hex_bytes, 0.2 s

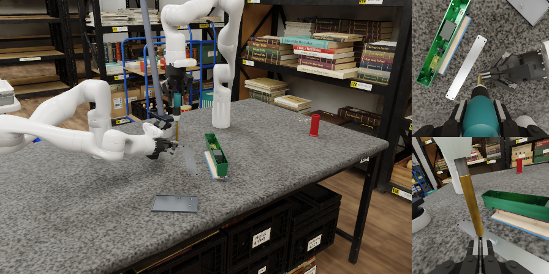R -129 534 1253, 54 31 78, 76 20 -61, 2. L -111 354 1269, -1 100 0, -79 -1 -62, 37. Camera 628, 0 37 93, 100 -1 0

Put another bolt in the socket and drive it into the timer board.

8038098017A18076E5FF1800800800800800800AF1
